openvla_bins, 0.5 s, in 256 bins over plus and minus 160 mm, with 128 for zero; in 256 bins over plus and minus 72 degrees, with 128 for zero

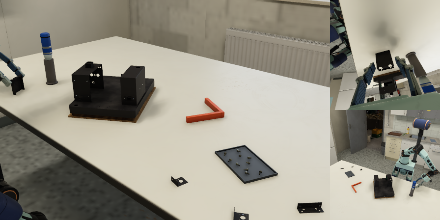R -586 -126 1355, 66 74 17, 23 -41 88, 71. Base. Camera 514, 0 -91 -42

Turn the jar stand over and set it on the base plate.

126 128 128 118 146 89 132 128 128 128
